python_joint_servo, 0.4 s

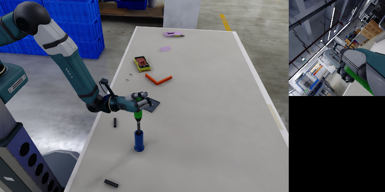R joints 95 59 103 -82 90, 37 -684 1069, 53 -83 15, -85 -52 12, 0, tips 67 94 79, 21 40 75, 5 39 73. Torso joints 710. Base. Camera -517 -731 1551, 74 11 -66, 14 -99 0
arm.servo_j([1.654, 1.030, 1.790, -1.438, 1.565])
arm.gripper.move(0.000)
arm.move_thumb(0.067, 0.094, 0.079)
arm.move_index(0.021, 0.040, 0.075)
arm.move_middle(0.005, 0.039, 0.073)
torso.move(0.710)
base.move(0.000, 0.000, 0.000)

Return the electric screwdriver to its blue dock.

arm.servo_j([1.653, 1.146, 1.723, -1.482, 1.562])
arm.move_thumb(0.064, 0.096, 0.079)
arm.move_index(0.022, 0.041, 0.069)
arm.move_middle(0.006, 0.041, 0.065)
